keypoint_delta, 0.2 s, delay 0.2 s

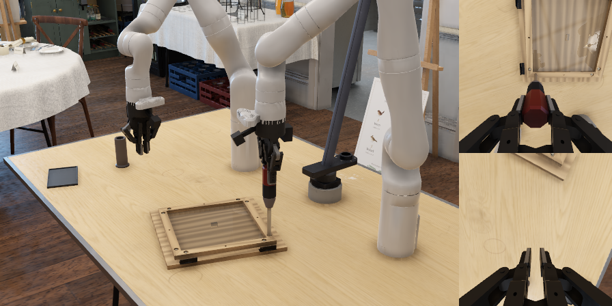R -275 669 1727, 0 100 0, -78 0 -63, 14. L 88 617 1396, -1 100 0, -25 0 97, 32. Camera 821, -1 37 93, 100 2 0

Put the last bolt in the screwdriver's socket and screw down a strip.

R500500500 L501505500503500490498500509
